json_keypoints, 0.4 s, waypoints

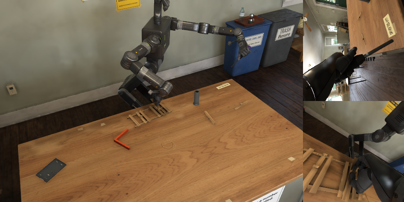R 137 -537 842, -11 -6 -99, -60 80 2, 0, tips 18 36 106, 19 55 107, 7 44 66, -10 42 59, -21 41 53. L 740 54 970, 68 -17 -71, 19 98 -5, 0, tips 64 -96 79, 21 -30 75, 5 -27 64, -11 -25 60, -29 -45 74. Base. Camera 597 -1995 2001, -26 76 -59, 96 29 -5
{"right": {"points": [149.4, -530.5, 961.6, 142.7, -545.2, 842.2, 130.7, -529.2, 842.6], "thumb": [17.8, 35.7, 106.2], "index": [19.3, 54.7, 107.4], "middle": [6.7, 44.0, 66.2], "ring": [-9.7, 41.5, 59.0], "little": [-21.3, 41.0, 53.2]}, "left": {"points": [657.9, 74.9, 1056.0, 741.4, 64.2, 969.9, 737.6, 44.6, 971.0], "thumb": [64.4, -96.4, 78.8], "index": [20.9, -29.8, 74.8], "middle": [4.7, -26.8, 63.6], "ring": [-11.0, -25.4, 60.2], "little": [-28.9, -45.3, 74.3]}, "base": [0.0, 0.0, 0.000]}

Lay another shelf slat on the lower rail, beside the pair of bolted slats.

{"right": {"points": [111.0, -559.9, 929.2, 118.5, -565.9, 809.2, 103.4, -552.7, 809.2], "thumb": [18.2, 37.7, 105.6], "index": [19.7, 52.1, 105.5], "ring": [-9.8, 41.4, 59.4], "little": [-21.2, 40.6, 53.7]}, "left": {"points": [657.7, 75.0, 1057.2, 740.8, 64.3, 970.8, 737.1, 44.7, 971.9], "thumb": [64.2, -96.0, 79.8], "index": [21.3, -29.9, 71.7], "middle": [5.1, -28.5, 62.0], "ring": [-10.7, -26.9, 57.6], "little": [-28.9, -45.1, 74.0]}, "base": [-0.1, 0.0, 0.000]}
